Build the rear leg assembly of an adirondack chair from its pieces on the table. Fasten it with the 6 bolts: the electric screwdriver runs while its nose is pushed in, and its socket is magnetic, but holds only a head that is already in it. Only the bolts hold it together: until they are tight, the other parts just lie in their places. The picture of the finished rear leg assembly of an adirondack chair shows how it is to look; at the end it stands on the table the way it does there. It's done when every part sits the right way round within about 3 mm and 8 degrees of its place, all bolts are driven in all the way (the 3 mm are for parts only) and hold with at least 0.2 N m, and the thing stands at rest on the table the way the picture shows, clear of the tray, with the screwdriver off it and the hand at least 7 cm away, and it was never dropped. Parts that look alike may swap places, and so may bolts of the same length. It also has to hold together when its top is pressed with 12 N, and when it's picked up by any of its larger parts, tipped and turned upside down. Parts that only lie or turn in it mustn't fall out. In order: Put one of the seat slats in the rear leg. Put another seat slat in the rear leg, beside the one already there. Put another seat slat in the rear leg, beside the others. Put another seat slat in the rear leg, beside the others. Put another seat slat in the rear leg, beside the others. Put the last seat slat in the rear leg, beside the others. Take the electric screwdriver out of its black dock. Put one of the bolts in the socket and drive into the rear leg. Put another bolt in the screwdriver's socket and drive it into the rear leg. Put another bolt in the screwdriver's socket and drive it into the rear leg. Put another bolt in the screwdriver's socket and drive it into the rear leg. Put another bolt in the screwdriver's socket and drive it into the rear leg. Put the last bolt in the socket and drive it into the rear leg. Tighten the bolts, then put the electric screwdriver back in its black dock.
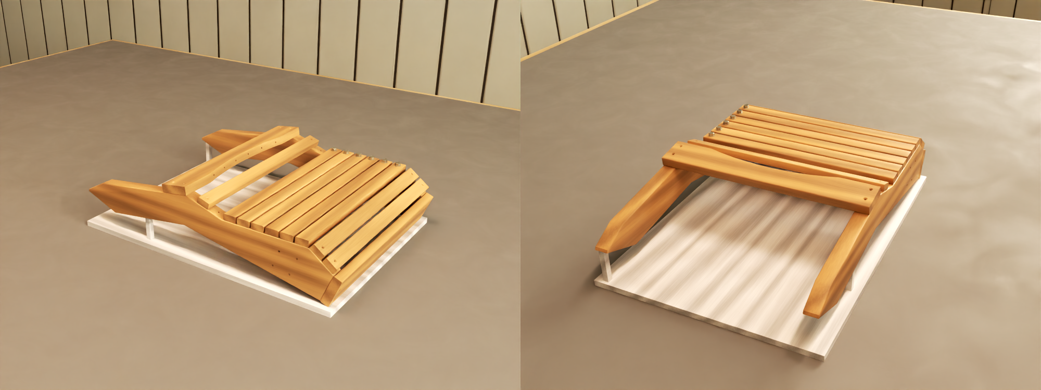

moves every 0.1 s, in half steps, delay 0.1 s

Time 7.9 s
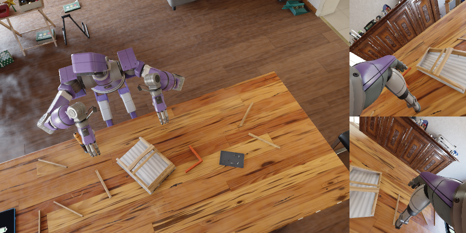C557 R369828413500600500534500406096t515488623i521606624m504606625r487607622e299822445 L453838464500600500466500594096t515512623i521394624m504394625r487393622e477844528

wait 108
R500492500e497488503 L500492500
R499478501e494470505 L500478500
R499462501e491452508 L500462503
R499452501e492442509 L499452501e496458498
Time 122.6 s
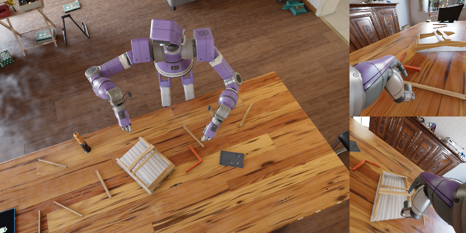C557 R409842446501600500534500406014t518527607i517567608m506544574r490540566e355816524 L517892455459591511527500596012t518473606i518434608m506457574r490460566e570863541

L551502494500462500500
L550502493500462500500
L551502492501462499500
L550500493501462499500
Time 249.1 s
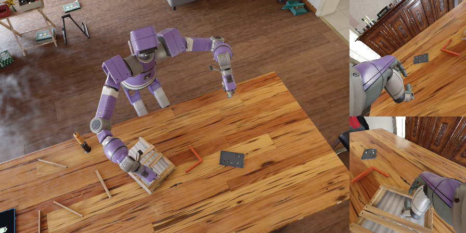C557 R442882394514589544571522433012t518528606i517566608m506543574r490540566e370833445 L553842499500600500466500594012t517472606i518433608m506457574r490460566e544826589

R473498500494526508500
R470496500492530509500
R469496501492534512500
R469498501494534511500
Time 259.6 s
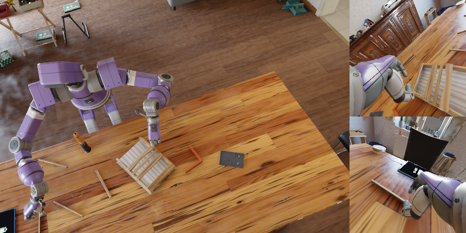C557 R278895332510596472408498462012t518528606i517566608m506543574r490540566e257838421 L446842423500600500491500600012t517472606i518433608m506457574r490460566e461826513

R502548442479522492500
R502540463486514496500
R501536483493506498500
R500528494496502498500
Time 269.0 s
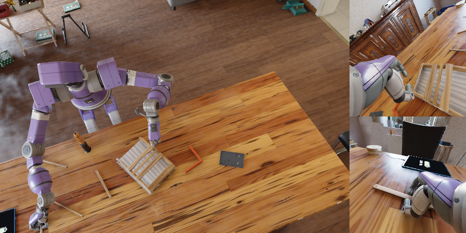C557 R279909322511590459403500474005t518532606i518560608m506543574r490540566e273845416 L446842423500600500491500600012t517472606i518433608m506457574r490460566e461826513

Rt500503500
Rt500500499
Rt500502498i501496498m500500498r500500498
Rt500505497i501493496m500500497r500500497
R501502499i501493496m500500497
Rt500507497i501492496m500500497r500500497
Rm500500497r500500497
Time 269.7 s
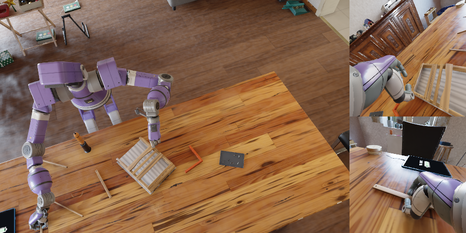C557 R279909322511590459403500475003t518533606i518558607m507543572r490540564e273845416 L446842423500600500491500600012t517472606i518433608m506457574r490460566e461826513

Rt501507497m500500497
Rm500500497r500500497
Rm500500497
Rm500500497r500501497
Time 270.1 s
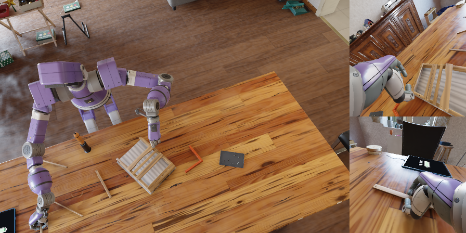C557 R279909322511590459403500474003t518533606i518558608m507544567r490540559e273845416 L446842423500600500491500600012t517472606i518433608m506457574r490460566e461826513

Rm500500497
Rr500501498
Rm500501498r500501498e529542520
hold
R496506504501502501500r499501499
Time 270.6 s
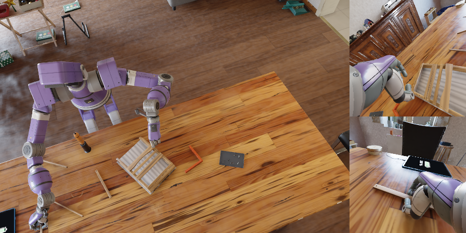C557 R280909322512590459404501474003t518533606i518558608m507544564r490542557e277850419 L446842423500600500491500600012t517472606i518433608m506457574r490460566e461826513

Rm500501499r499502499
hold
Rr500501500
hold
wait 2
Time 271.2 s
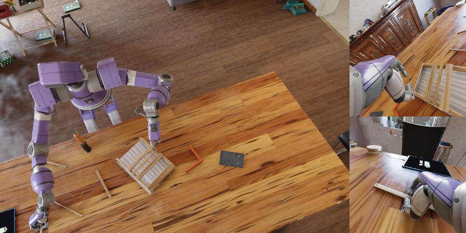C557 R279909322511591459403500475003t518533606i518558608m507545563r490543556e277850419 L446842423500600500491500600012t517472606i518433608m506457574r490460566e461826513

Rt500507496
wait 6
R499494501
R499484501
R503474500500496500500
R507468502501490499500
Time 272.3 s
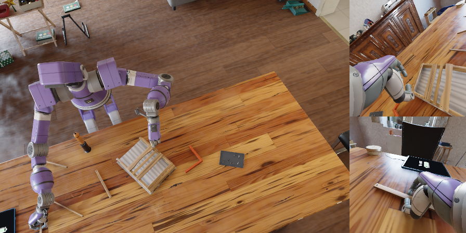C557 R279908322511591459403500475003t518533606i518558608m507545563r490543556e276850419 L446842423500600500492500600012t517472606i518433608m506457574r490460566e461826513

R519466510506480498500
R537468518507472496500
R554474527509466495500
R562480533509464495500
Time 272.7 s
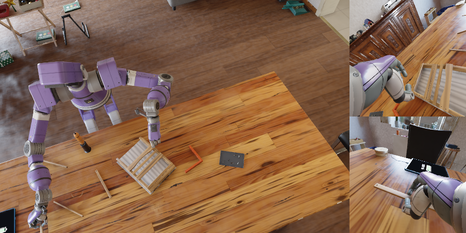C557 R285901325518592464408503460003t518533606i518558608m507545563r490543556e269850422 L446842423500600500492500600012t517472606i518433608m506457574r490460566e461826513

R564482536509464495500
R566482535509464495500e478496509
R566482535509464495500
R566484535510464496500
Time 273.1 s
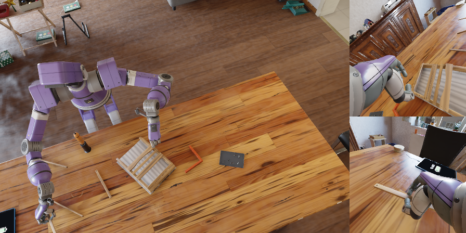C557 R297897332527593474419507441003t518533606i518558608m507545563r490543556e265850424 L446842423500600500491500600012t517472606i518433608m506457574r490460566e461826513

R565486533510464496500
R566486532509466495500t499507496
R569484532510464494500
R570484534510464494500e503492492
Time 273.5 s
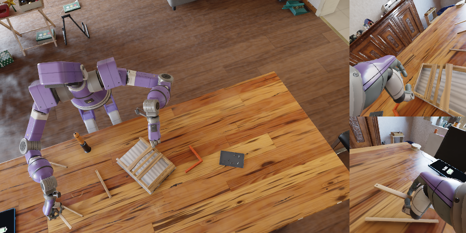C557 R310894339534593488437513424003t518534606i518558608m507545563r490543556e264850425 L446842423500600500491500600012t517472606i518433608m506457574r490460566e461826513

R569484532509464495500
R567484534509464495500
R569486535510464496500
R569482532509464495500
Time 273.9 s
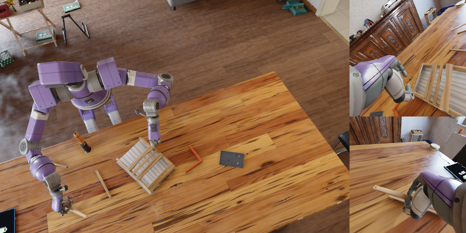C557 R326891348539592506461522410003t517534606i518558608m507545563r490543556e266849423 L446842423500600500491500600012t517472606i518433608m506457574r490460566e461826513

R569482532509464495500
R567484534509466495500
R569486535510464496500
R567486534510464496500
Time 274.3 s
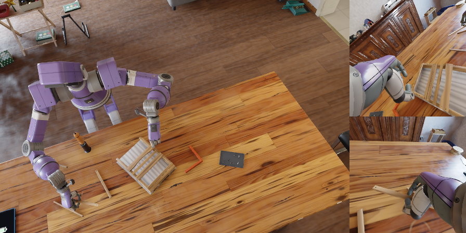C557 R341887356538590521485528405003t517534606i518558608m507545563r490543556e272849420 L446842423500600500491500600012t517472606i518433608m506457574r490460566e461826513

R569484532509464495500
R567486534509466495500
R567484536509466495500e538490480
R569484535510466496500
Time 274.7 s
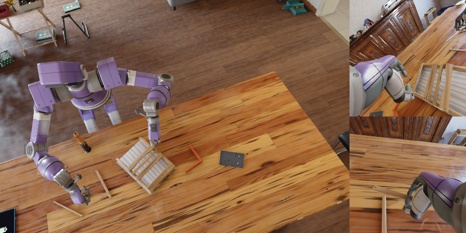C557 R354884363533587536510534407003t517534606i518558608m507545563r490543556e279848416 L446842423500600500491500600012t517472606i518433608m506457574r490460566e461826513

R570484534510464496500
R570484534509464495500t501506497
R570484534509464495500
R567484534509466495500
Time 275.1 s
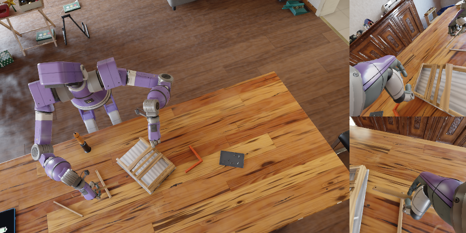C557 R367881370526584547532539414003t517534606i518558608m507545563r490543556e288846414 L446842423500600500491500600012t517472606i518433608m506457574r490460566e461826513

R559486530507470496500
R548488524506476498500
R529494514503486497500
hold
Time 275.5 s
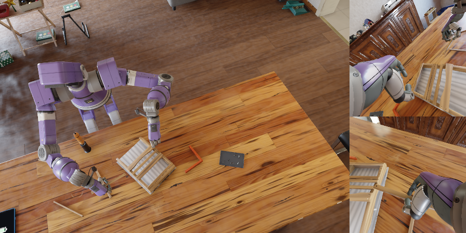C557 R380878377516581557551543426003t518533606i518558608m507545563r490543556e300843412 L446842423500600500491500600012t517472606i518433608m506457574r490460566e461826513

hold
Rt500506497
hold
hold
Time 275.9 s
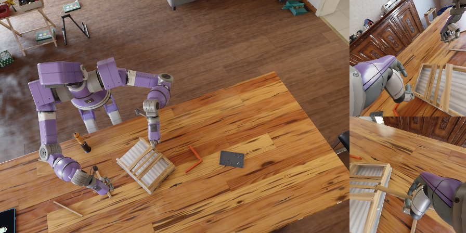C557 R380878378516580557552542426003t518533606i518558608m507545563r490543556e300843412 L446842423500600500491500600012t517472606i518433608m506457574r490460566e461826513

B500503504
B501509513
B502517524
B503524535
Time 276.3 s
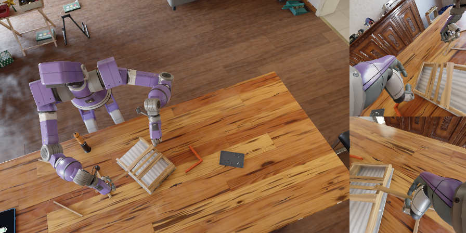C557 R387878380514580558555542428003t518533606i518558608m507545563r490543556e307843411 L452842427500600500488500599012t517472606i518433608m506457574r490460566e464826518

B503529543
B503533548
B503534549
B503532546
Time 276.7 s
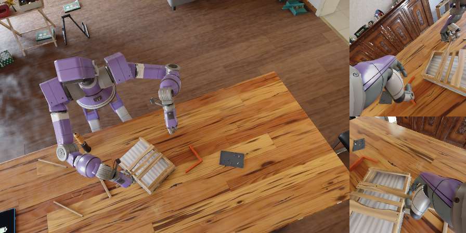C557 R413878389508580559563542434003t518533606i518558608m507545563r490543556e325843411 L472842444500600500477500597012t517472606i518433608m506457574r490460566e472826532

B503528540
B502522531
B501514520
B500506510
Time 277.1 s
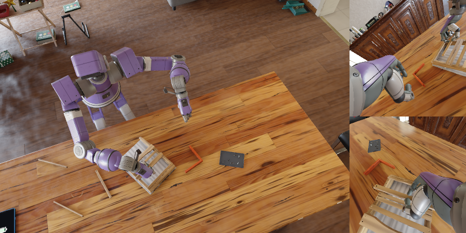C557 R436878402501580559569542442003t518533606i518558608m507545563r490543556e348843414 L489842462500600499467500594012t517472606i518433608m506457574r490460566e480826551

hold
hold
hold
hold
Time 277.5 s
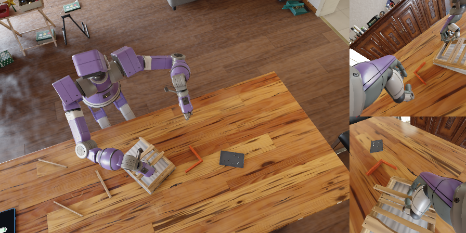C557 R437878402501580559570542442003t518533606i518558608m507545563r490543556e351843415 L490842463500600500466500594012t517472606i518433608m506457574r490460566e481826554

hold
hold
hold
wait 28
R500514500
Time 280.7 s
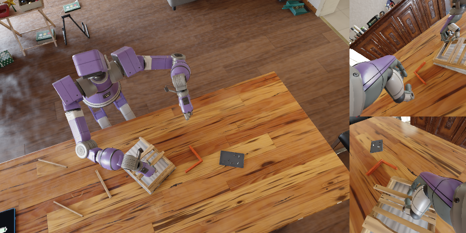C557 R438878403501580559570542442003t518533606i518558608m507545563r490543556e351843415 L490842463500600500466500594012t517472606i518433608m506457574r490460566e481826554

R500536500499502501500
R500550500
R501548499497502500500
R501542499
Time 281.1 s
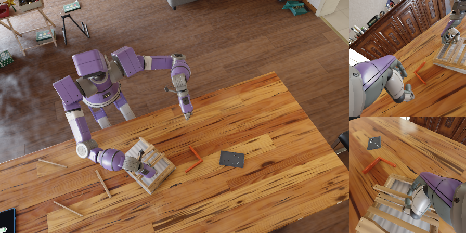C557 R438885403501581559569542441003t518533606i518558608m507545563r490543556e351845416 L490842463500600500466500594012t517472606i518433608m506457574r490460566e481826554

R500534500
R500520500
hold
hold
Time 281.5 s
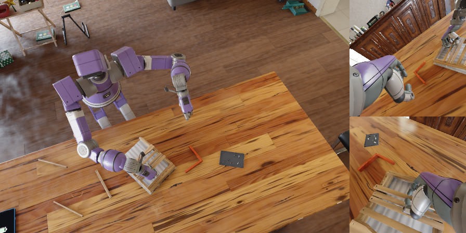C557 R438891402501581558569542441003t518533606i518558608m507545563r490543556e351848418 L490842463500600500466500594012t517472606i518433608m506457574r490460566e481826554

Rt499506497
hold
hold
Rt500506497
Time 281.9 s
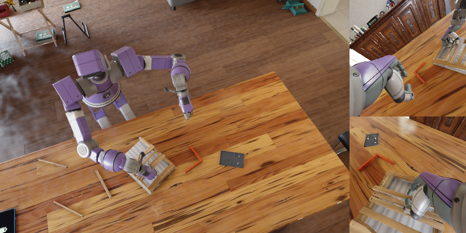C557 R438891402501581558569542441003t517534606i518558608m507545563r490543556e351848418 L490842463500600500466500594012t517472606i518433608m506457574r490460566e481826554

hold
hold
hold
hold
hold
Ri501493496
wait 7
Rt501506497
hold
hold
hold
